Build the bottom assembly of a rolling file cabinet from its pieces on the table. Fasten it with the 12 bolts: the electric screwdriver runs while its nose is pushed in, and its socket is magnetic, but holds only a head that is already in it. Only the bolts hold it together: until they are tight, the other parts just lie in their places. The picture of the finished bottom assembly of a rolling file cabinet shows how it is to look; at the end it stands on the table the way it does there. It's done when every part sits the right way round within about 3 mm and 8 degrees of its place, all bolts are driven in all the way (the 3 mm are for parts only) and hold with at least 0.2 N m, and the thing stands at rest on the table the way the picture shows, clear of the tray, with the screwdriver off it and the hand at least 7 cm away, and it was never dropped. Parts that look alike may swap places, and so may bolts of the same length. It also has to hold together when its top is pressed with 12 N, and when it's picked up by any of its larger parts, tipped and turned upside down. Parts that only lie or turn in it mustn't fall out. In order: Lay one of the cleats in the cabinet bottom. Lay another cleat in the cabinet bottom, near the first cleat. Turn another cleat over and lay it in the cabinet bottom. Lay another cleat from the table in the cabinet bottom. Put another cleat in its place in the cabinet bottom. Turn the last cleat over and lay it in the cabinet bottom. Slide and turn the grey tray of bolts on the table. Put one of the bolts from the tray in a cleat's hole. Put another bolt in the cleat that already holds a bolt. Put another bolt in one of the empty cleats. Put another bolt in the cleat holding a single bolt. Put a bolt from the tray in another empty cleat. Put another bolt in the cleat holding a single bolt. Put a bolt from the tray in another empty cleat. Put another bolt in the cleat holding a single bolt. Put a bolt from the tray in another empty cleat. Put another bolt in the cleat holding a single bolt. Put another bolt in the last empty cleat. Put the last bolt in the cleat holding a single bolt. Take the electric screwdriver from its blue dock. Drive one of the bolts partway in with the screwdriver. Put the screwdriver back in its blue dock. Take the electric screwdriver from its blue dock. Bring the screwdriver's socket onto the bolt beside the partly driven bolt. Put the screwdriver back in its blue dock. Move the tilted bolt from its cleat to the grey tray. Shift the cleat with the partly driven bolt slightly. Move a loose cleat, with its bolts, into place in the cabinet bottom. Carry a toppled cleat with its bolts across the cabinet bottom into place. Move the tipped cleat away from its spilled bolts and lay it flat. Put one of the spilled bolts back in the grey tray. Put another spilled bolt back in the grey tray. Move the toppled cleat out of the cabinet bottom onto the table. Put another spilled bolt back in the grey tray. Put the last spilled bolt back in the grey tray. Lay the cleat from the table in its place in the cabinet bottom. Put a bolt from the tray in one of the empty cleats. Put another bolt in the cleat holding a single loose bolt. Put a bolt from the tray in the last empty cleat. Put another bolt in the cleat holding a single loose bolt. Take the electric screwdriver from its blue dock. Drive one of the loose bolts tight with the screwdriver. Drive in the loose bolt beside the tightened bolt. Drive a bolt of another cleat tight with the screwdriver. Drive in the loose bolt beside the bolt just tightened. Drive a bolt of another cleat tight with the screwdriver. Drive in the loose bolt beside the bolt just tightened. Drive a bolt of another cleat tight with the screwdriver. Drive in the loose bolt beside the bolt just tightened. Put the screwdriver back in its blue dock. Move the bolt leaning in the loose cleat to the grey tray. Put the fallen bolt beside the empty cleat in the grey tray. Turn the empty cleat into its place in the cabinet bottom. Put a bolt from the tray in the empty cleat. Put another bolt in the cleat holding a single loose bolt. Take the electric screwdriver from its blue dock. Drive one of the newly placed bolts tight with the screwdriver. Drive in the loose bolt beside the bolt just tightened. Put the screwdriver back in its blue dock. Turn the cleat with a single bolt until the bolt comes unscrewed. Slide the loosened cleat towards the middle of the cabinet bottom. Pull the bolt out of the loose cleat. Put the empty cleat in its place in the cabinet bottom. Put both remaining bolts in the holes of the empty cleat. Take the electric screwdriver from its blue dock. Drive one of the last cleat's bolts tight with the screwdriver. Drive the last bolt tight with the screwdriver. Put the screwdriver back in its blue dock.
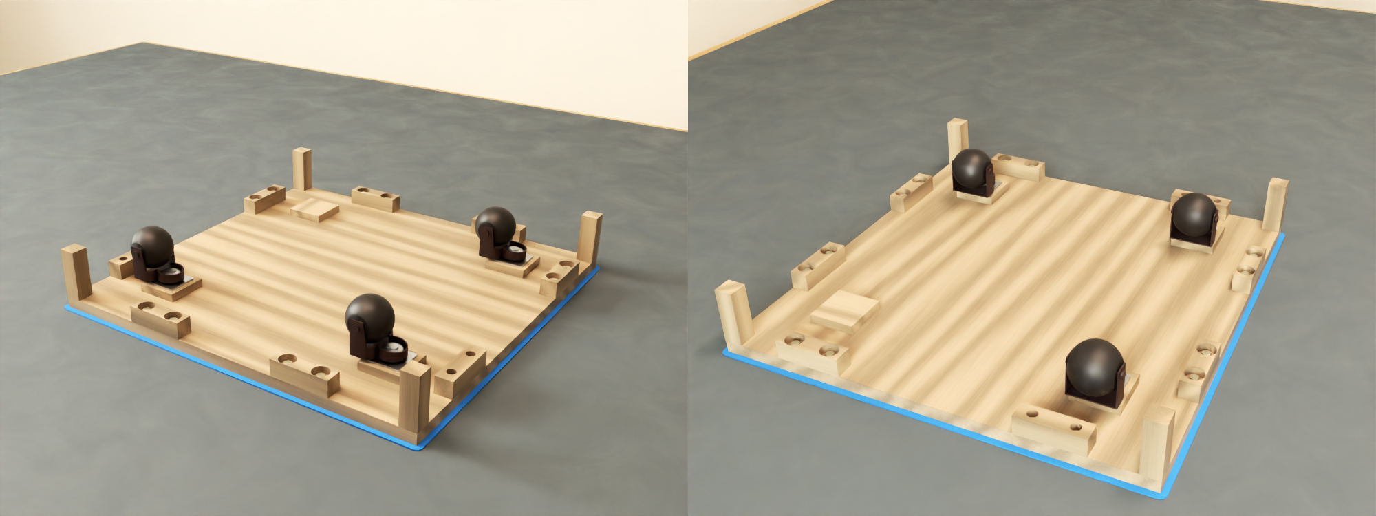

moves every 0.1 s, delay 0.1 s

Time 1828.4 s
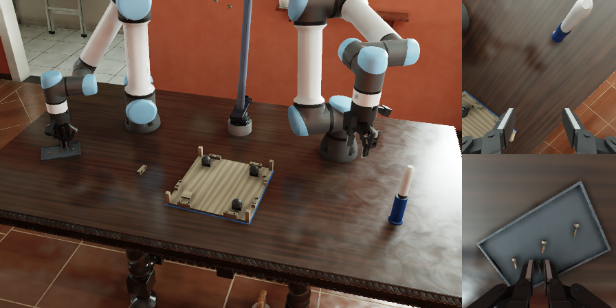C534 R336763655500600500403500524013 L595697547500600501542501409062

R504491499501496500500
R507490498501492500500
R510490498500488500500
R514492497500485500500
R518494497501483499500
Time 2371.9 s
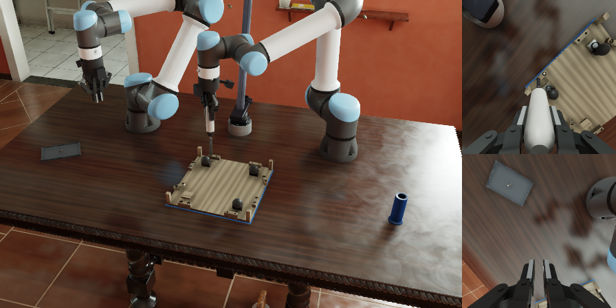C534 R381701638500600500571500571011 L482718634500600499545499410029

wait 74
L500500500
L500502500
L500505500
L500506500
L500506500
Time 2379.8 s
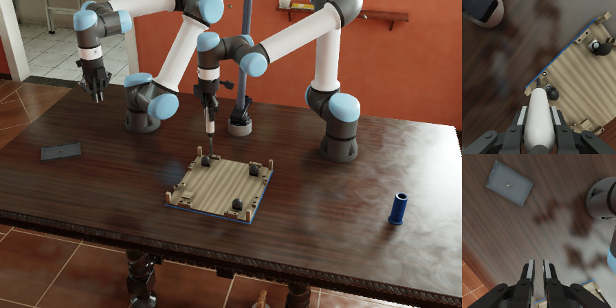C534 R381701638500600500571500571011 L482719634500600499545499410029

L500507500
hold
hold
L501505500
hold
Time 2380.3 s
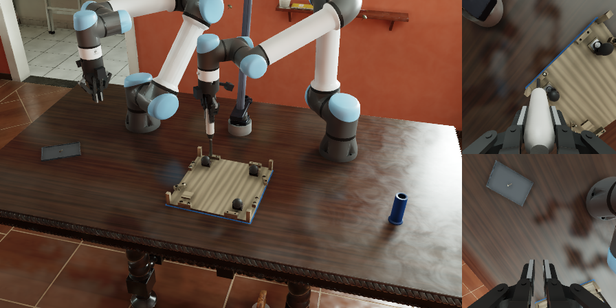C534 R381701638500600500571500571011 L482720634500600499545499410029

L501505500
L501506500
hold
hold
hold
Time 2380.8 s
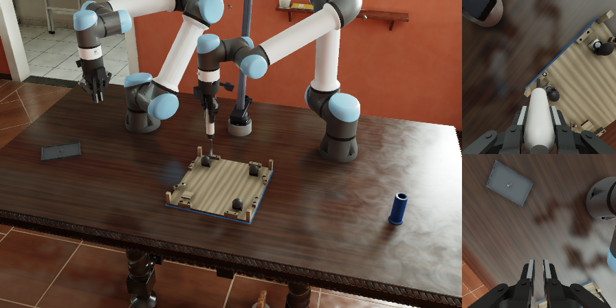C534 R381701638500600500571500571011 L482720634500600499545499410029

L502506501
hold
hold
L501506500
hold
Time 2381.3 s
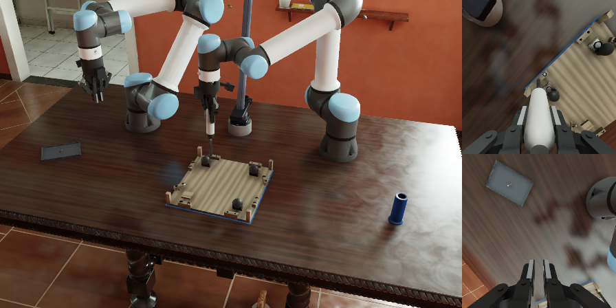C534 R381701638500600500571500571011 L482720635499600499545499410029

L501506500
hold
L501507500
hold
L501506500
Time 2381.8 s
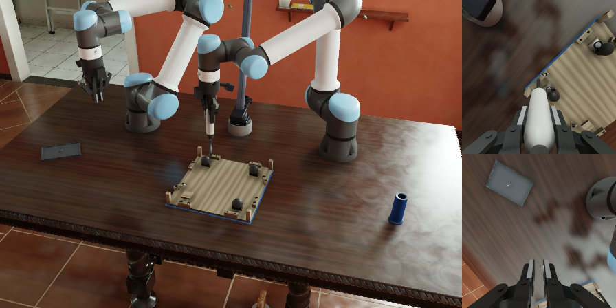C534 R381701638500600500571500571011 L482721634499600499545499410029

hold
hold
hold
L501506500
hold
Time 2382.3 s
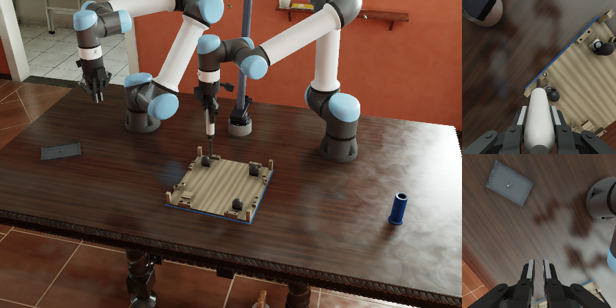C534 R381701638500600500571500571011 L482721634499600499545499410029

hold
L501506501
hold
L501507500
hold
